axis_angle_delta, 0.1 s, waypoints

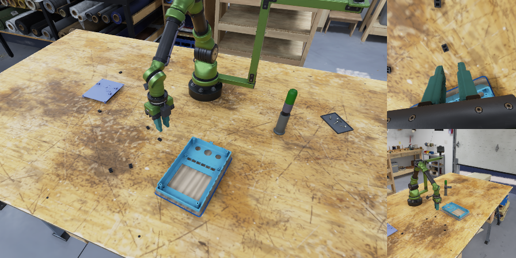R 379 -43 853, -1 0 -100, -90 43 1, 23. Camera 924 304 1481, -65 -26 -72, -36 93 -2

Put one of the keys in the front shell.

position: 0.3 -1.3 -4.9; rotation: -0.01 -0.04 1.00 10.3
